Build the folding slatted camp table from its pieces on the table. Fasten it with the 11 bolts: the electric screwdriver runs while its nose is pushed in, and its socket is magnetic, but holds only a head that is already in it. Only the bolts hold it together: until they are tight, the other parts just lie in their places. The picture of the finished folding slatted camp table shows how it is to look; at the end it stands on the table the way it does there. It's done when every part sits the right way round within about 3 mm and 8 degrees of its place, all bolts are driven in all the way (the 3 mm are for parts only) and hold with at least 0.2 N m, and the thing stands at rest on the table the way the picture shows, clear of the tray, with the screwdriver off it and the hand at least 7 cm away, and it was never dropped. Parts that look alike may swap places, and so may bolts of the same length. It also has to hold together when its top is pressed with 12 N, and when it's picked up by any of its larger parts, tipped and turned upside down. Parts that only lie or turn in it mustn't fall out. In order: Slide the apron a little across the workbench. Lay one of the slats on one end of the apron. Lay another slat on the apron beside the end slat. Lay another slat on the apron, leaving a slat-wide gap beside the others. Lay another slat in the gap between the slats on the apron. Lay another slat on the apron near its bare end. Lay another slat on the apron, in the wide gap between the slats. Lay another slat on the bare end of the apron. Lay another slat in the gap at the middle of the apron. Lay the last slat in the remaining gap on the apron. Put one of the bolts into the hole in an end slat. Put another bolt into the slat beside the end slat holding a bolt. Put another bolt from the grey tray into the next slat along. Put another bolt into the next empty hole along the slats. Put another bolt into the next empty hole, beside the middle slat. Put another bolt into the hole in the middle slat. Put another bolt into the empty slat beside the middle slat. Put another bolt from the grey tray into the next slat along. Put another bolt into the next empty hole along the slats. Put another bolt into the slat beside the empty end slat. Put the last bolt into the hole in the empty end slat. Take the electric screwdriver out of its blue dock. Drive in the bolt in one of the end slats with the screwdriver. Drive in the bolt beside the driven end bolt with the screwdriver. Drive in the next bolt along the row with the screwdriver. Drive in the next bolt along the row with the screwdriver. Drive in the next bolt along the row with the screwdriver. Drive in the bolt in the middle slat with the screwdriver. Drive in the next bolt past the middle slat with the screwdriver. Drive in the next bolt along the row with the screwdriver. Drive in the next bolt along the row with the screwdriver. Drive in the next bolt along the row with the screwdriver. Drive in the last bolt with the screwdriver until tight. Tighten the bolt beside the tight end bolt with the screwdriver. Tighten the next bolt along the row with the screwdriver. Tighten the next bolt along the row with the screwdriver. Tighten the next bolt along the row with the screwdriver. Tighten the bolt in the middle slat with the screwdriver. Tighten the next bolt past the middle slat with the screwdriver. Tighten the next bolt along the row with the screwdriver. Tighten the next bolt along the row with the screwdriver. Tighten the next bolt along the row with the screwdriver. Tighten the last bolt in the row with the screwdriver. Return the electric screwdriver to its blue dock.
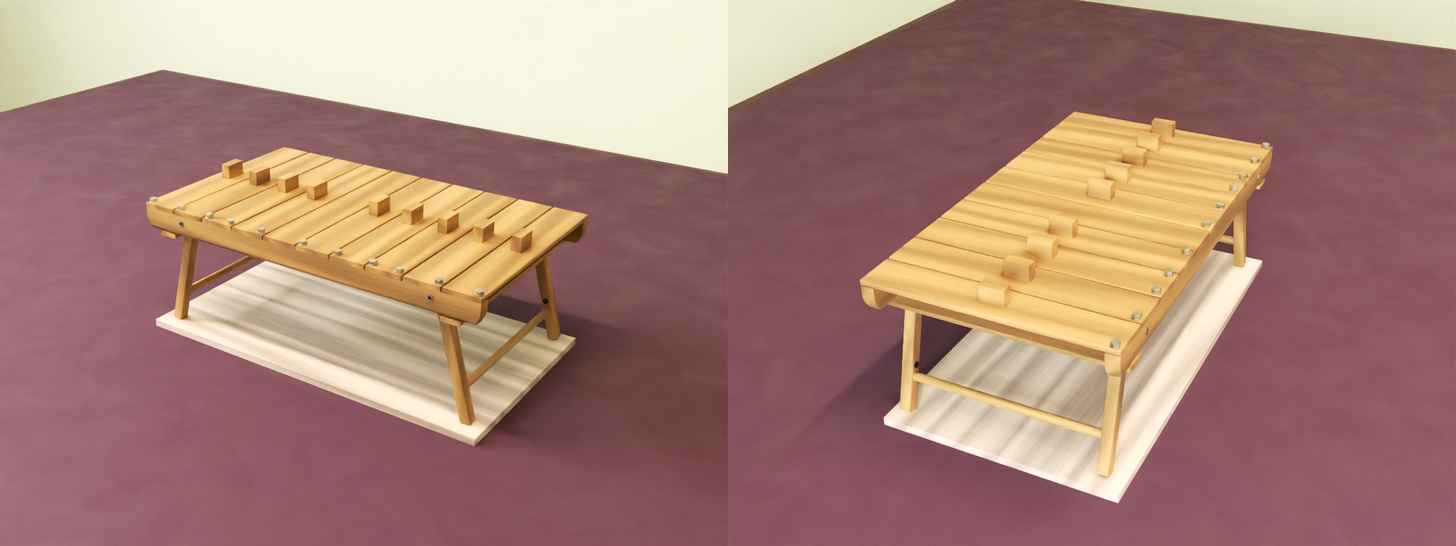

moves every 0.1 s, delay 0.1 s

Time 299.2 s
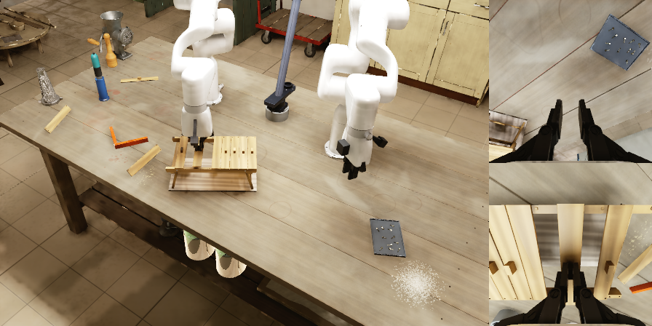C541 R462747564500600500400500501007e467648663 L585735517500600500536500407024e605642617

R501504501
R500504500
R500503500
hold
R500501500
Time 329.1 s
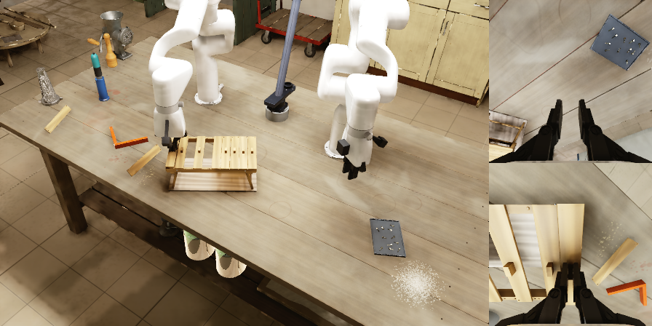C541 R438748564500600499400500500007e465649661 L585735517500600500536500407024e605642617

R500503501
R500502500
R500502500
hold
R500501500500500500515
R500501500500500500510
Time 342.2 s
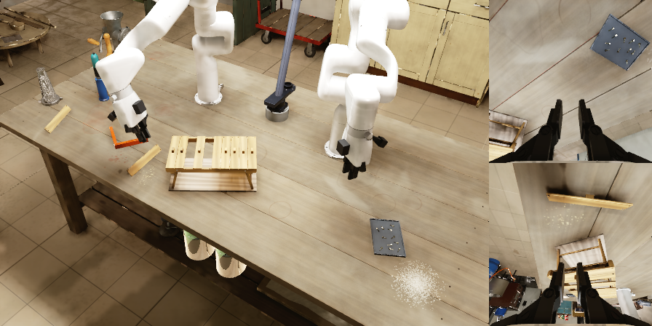C541 R412742570536591480550499587019e457651657 L585735517500600500536500407024e605642617

R482519505511534485500
R483520504511533485497
R482522505512533485500
R483521504513533484500e489517480
R483522504514532484500
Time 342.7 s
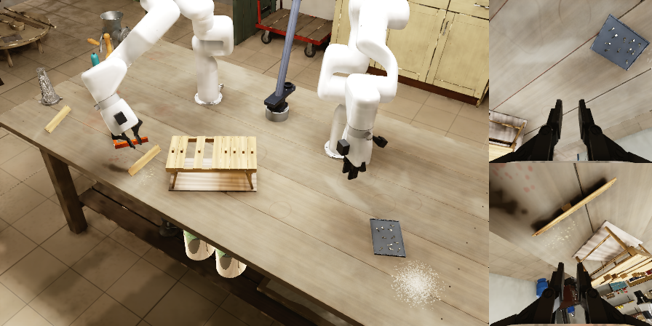C541 R403752572546585475585466540019e452658648 L585735517500600499536500407024e605642617

R483523505515532483500
R482522504515531483500
R484522504515530483500
R486521503514527484500
R489520503512523486500
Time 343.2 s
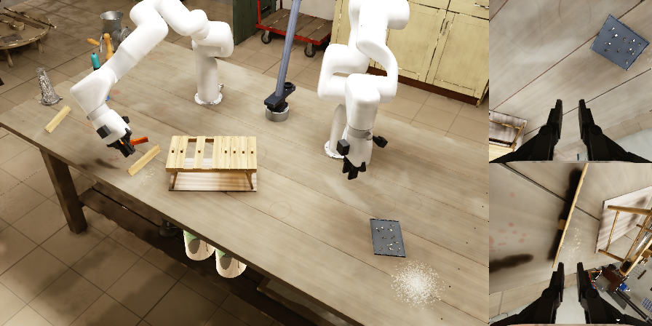C541 R395764574555578470577439481019e443667640 L585735517500600499536500407024e605642617

R496518499508516490500
R500515498506510494500
R502510497
R503506497
R503504499500500500500
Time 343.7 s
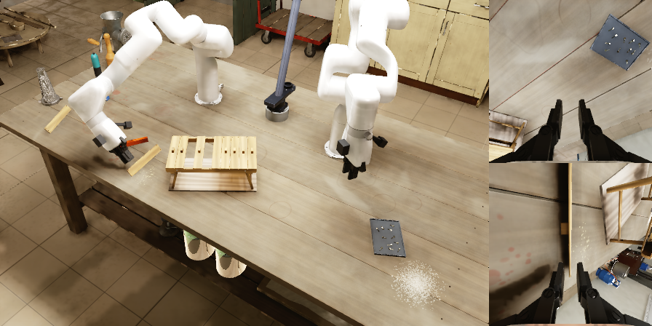C541 R394770573558575468566434464019e440672637 L585735517500600500536500407024e605642617

hold
hold
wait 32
R501501499500500500496
R503503498
R505506497
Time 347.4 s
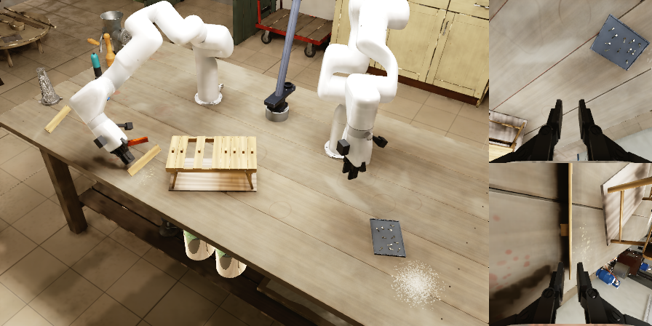C541 R395771573558575468566434464018e440672637 L585735517500600500536500407024e605642617

R507509497
R506510498
R505508498
R503505498
R502503498
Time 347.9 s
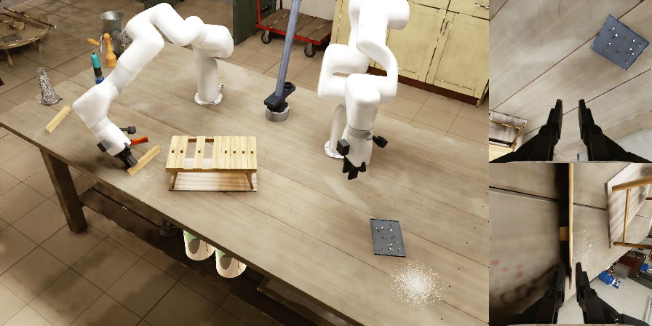C541 R398775572558575468566434464015e441673636 L585735517500600500536500407024e605642617

hold
R501501499
R500500500501500500485
Re503503497
R500500500500500500500
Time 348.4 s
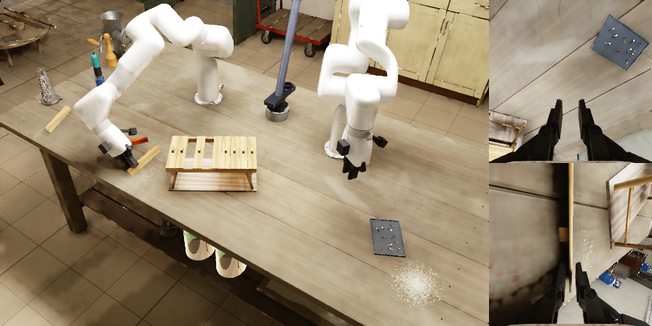C541 R398776571558575468566434463015e442674635 L585735517500600500536500407024e605642617

hold
hold
hold
hold
hold
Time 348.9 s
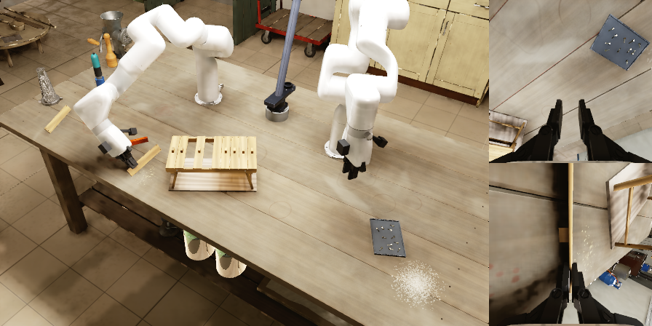C541 R398776571558575468566434464003e442674635 L585735517500600500536500407024e605642617

hold
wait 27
R500498500
R500496500
R501490500499499500500 L497499501500502500500
R502484500499498501500 L492497504500505501500
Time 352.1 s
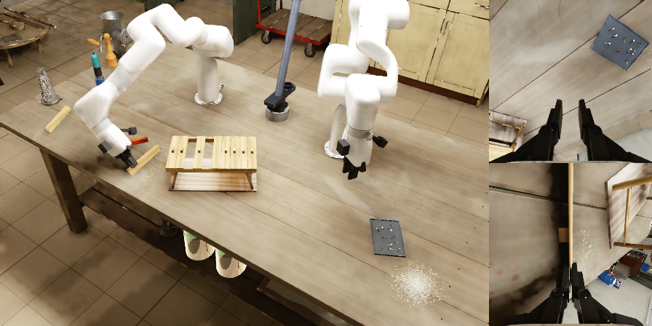C541 R398774571558575468566434464003e442673636 L584735517500600500535500406024e605642617

R507476501496495503500 L483492508501513503500
R513470503492490504500 L474488513503520506500
R521464504487484507500 L464484517503527508500
R526460505483479509500 L458482520503532509500e514502501
R532458505480475510500 L453481522502536511500
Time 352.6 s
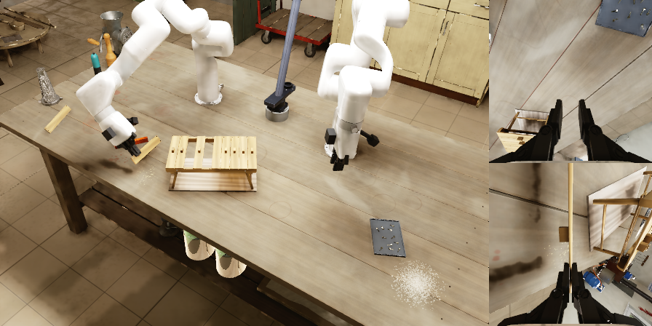C541 R406758573558575467577437492003e449661645 L570729524490599505497504400024e609644619

R532459507480474511500 L454483522502536512500
R534457506479473512500 L452482523500536513500
R533458506479473512500 L453484523499535513500
R532459506478473512500 L452485523498535515500
R531460506478474512500 L453487522498535515500
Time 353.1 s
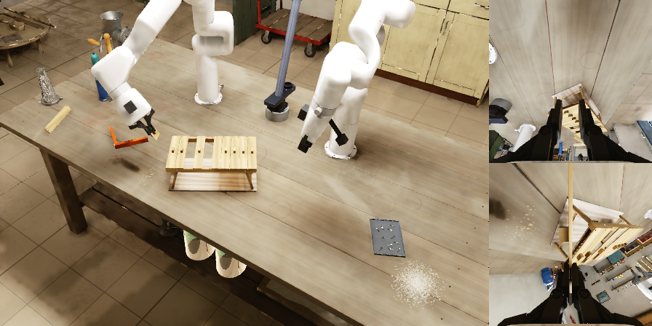C541 R423737577558574465578462549003e455646667 L545720535475596515438496422024e614644616

R533463505478473512500 L451488523496535516500
R533471506478473513500 L450489523495534517500
R533481506478473513500 L450491524494532518500
R533488506477473513500 L449492525494532519500
R532496506478473513500 L451493523493530519500
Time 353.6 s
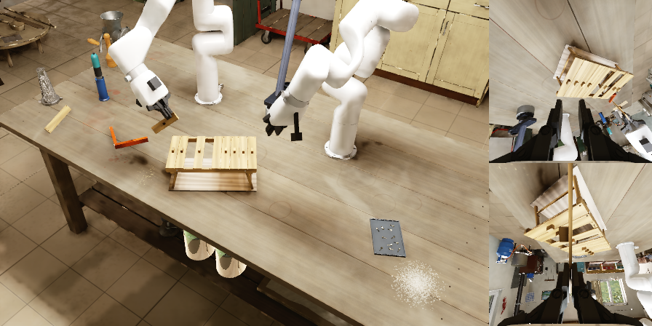C541 R439724580558573464548505588003e453641688 L520715547461588526410468471024e615643610

R533499506477473513500 L450495523492529520500
R534501506477473514500e492501525 L450497523491527520500e492497482
R532501506477474514500 L450498524491526520500
R532502506477474514500 L451499523491524520500
R532503506478474514500 L453502522491521520500
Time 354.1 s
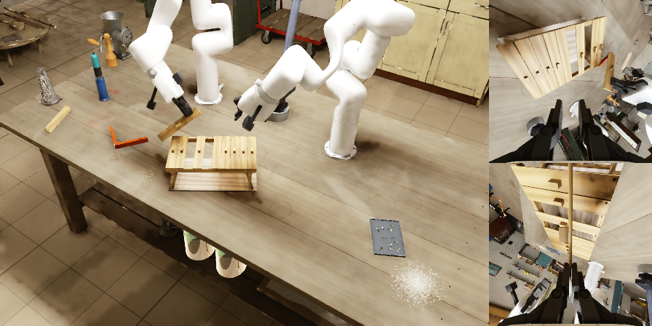C541 R456724583558572462497548588003e450641700 L494713560448577536424439521024e608641601

R533502506478474514500 L459507519493517516500
R533502506477474514500 L464511518494512512500
R530502505478476513500 L473514514497506508500
R526501505481478512500 L480516512
R519500504486483509500 L487514507500500501500
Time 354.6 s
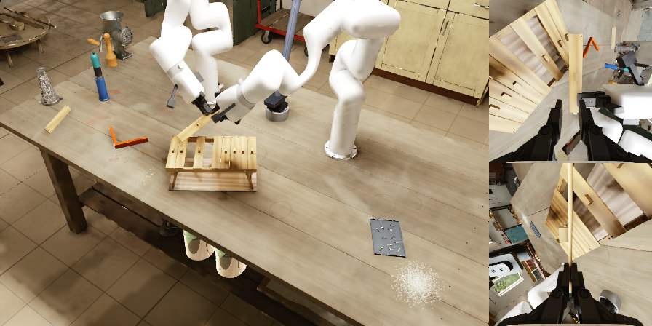C541 R471725586558571461451569552003e447643706 L478718568442570541442429540024e598641598

R513500503490489506500 L491510505
R507501502495494503500 L496505502
hold
R501500500 L500501500
hold
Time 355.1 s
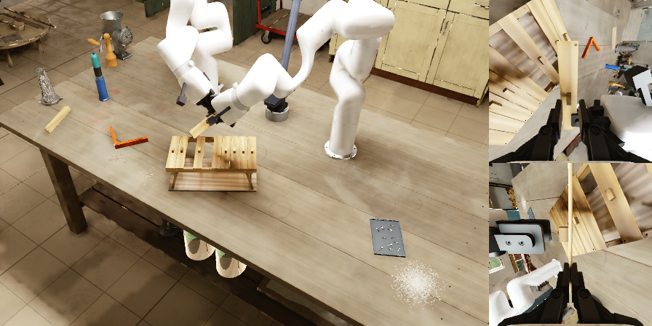C541 R475725587559571461441571540003e446643707 L475721570442570541442429540024e595641597

hold
hold
R500500500499500500500
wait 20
L500500500500500500503
L499501501500500500503
L497503502500500500496
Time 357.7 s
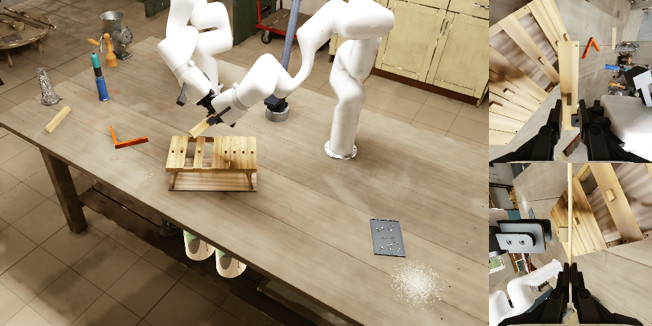C541 R475725587559571460441571539003e446643708 L475721570442570541442429540024e595641597

L496506503
L495508504
L494508504500499500500
L495508505
L496505502
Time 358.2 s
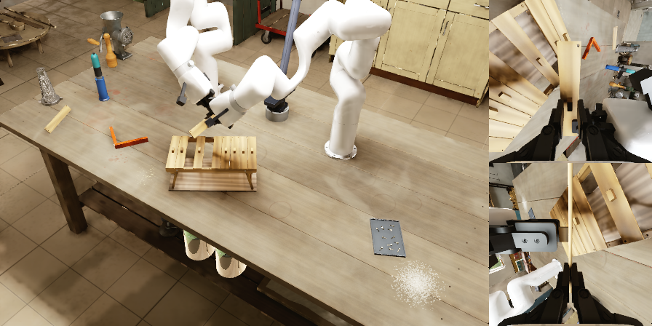C541 R475725587559571460441571539003e446643708 L473724571442570541442429539020e592641597

L498504501
hold
hold
L500500500500500499480
hold
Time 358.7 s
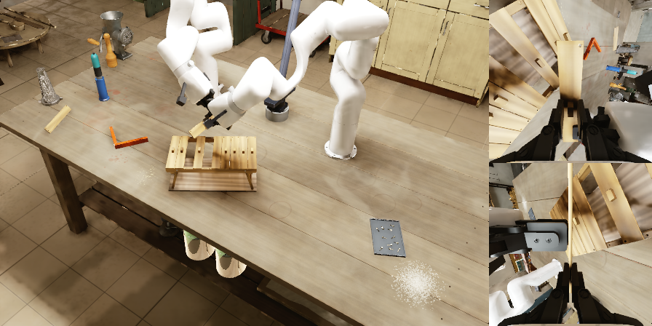C541 R475725587559571460441571539003e446643708 L472725572442570541442429539020e591641597

hold
hold
hold
hold
hold
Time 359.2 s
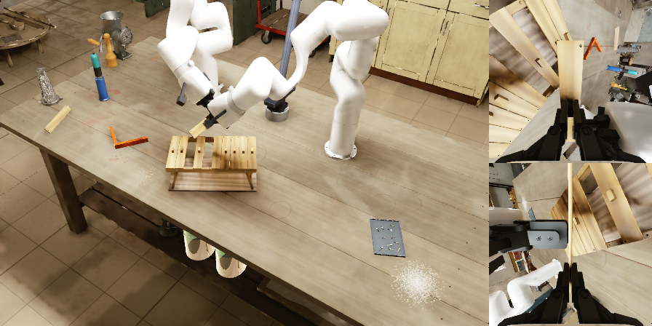C541 R475725587559570460441571539003e446643708 L472725572442571541441429539007e591641597

hold
hold
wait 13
R500500500500500500514
R500500500500500500510
hold
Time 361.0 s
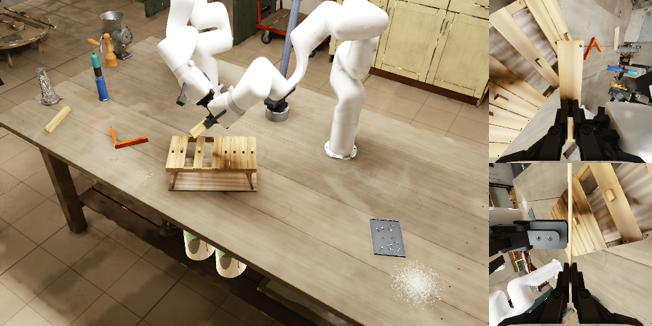C541 R475725587559570460441571539003e446643708 L472725572442571541441429539007e591641597

hold
hold
hold
R499499500
R497497501
R494494503
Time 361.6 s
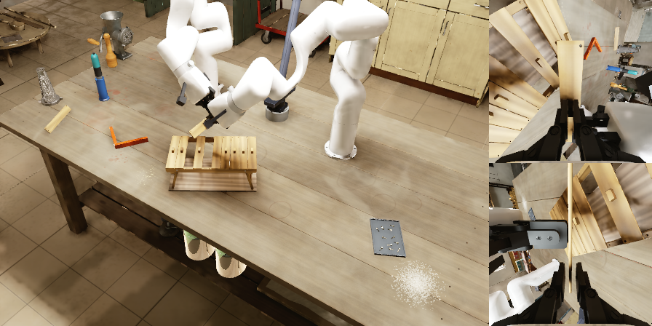C541 R475725587559571460441571539016e446643708 L472725572442571541441429539007e591641597

R491489506
R486486510501501501505 L500500500499500500500
R480485514501503503500 L500501500496503501500
R472486519501506505500e500510533 L500502500493507502500
R466490524502509507500 L499503499487514502500
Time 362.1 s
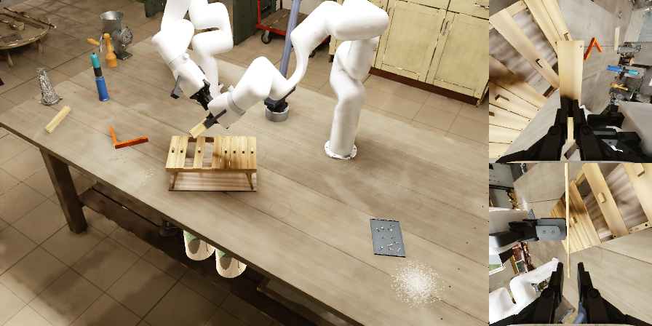C541 R468719592556572459441569542021e445647719 L472726572443572540443430543007e591641597

R461494528503512508500 L499504497482519503500
R457497531504515509500 L498506497478525503500
R455500532504517509500 L499508496477527503500
R454502533505518508504 L498507496476530503500
R454503531506518506500 L499507496477531503500
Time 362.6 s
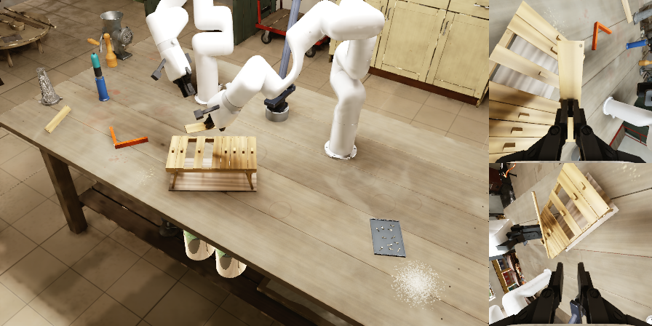C541 R447717607534581451445559559021e458655738 L471728570453582534472450582007e587641597

R453505529508518505500 L499507497478532502500
R452507529509519504500 L499507497479532501500
R453508527510519502500e521497492 L499508497481532500500
R451510528511519501500 L499508496481534499500
R454512529512518500500 L498508496483534499500
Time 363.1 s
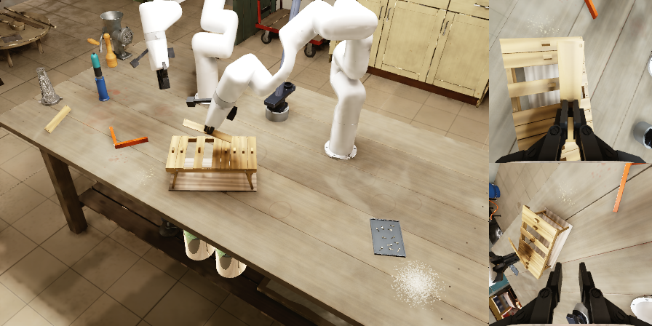C541 R423720621513589456465546582025e471655738 L471732569468592524526484595007e582642596

R455514532513519499500 L498508497484534498500
R458516534515519499503 L499509497485535497500
R460517536516519499500 L499509496485536497500
R462518536517518499500 L498508496487536496500
R463519536517518499500 L499509496488536495500
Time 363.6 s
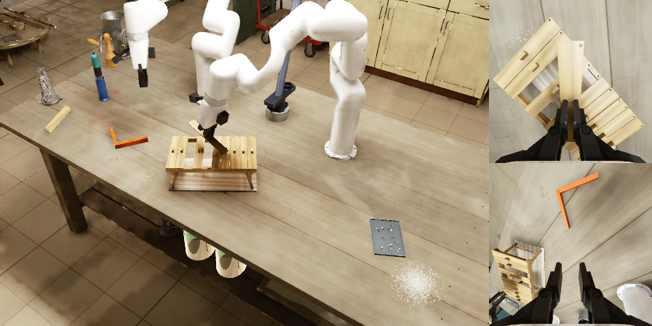C541 R401727638503597476495524597028e474648725 L471737567484598513577505563007e575644595

R468518532517516500496 L499508497489536494500
R473514526514513500500 L499509496491533494500
R480510517510509500500 L498511498493529494500
R487506510506506501500 L499513498495523495500
R494503503503502501500 L500514499496514497500e489504503
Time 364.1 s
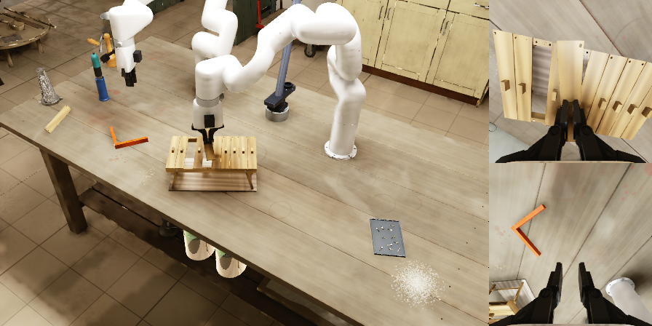C541 R387734652501600498518502598024e470643712 L470742565499600502600501509007e568647594

L499513498498507498500
L500510500499503499500
L500506499
hold
L500501501
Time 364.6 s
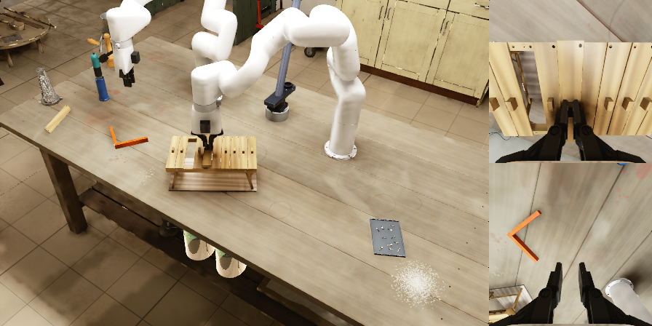C541 R386735652500600500519500598024e469643712 L470747564501600500600499499007e565648595

hold
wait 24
L500501500
L500502499
L500504498501500500500
L500504498
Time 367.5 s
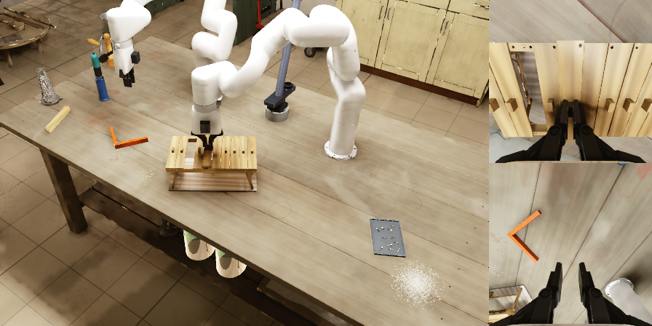C541 R386735652500600500519500598024e469643712 L470748564501600500600499499007e565648595

L500504499
L500503500
L500503500
L500502500
hold
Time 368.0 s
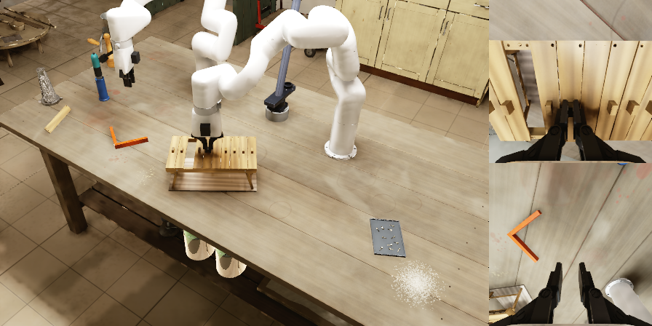C541 R386735652500600500519500598024e469643712 L470749564501600501600499499007e564649595

L500502500500500500514
L500501500500500500510
L500501500
hold
hold
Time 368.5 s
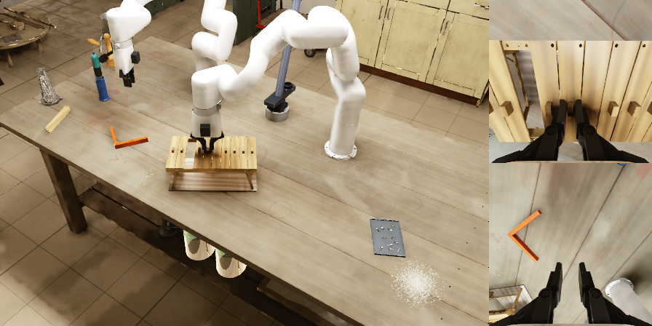C541 R386735652500600500519500598024e469643712 L470750564501600501600499499017e564649595

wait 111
R500500500501500500505
R496500500501502500500 L500498500
R491500498500505500504 L500495500
R480501496499511500500 L500490500500499500500
R470503494500517500500 L500486500500497501505
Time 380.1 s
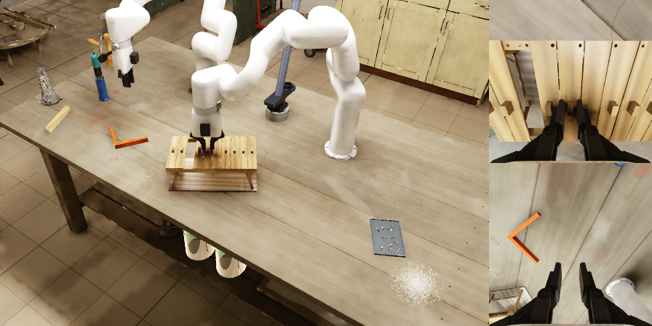C541 R384735652500600500523500597029e467642709 L470749564501600501600499499017e565648595

R459505494500523500500 L501483500502492502500
R452505492500527500503 L503480500504485503503
R449506492500528500500 L505481500506476504500
R448509489500527500505 L505481501507469506500
R447511490500527501500 L506484501509465506500
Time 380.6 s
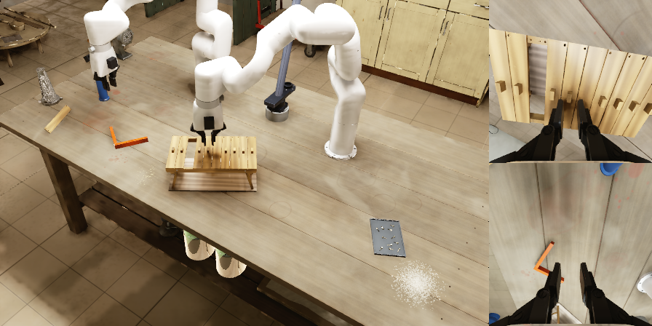C541 R362738647501600500562499578033e449642689 L471739564495600506597504526020e572645595

R451512491500526501500 L506484500511464506500
R451514492500526501500 L507483499512464505500
R452517493500525501500 L506484500513465504504
R452520491500525500500 L506485502515465503500
R452521492499524501500 L507484501516465502500
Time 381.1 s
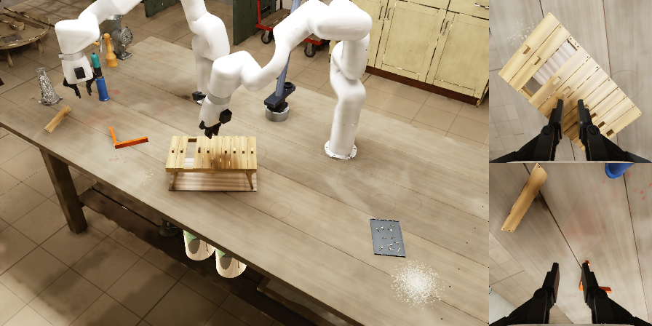C541 R336745643501600501591499542033e430651672 L474731565478596517562500579022e582642596

R453522492499523501500 L506484500517466502500
R454524493500523501500 L506485501518466501500
R456525492500523500500 L507486500519467500500
R456525492500522501500 L506485500520467499500
R461525493499519501500 L507486500522468498500
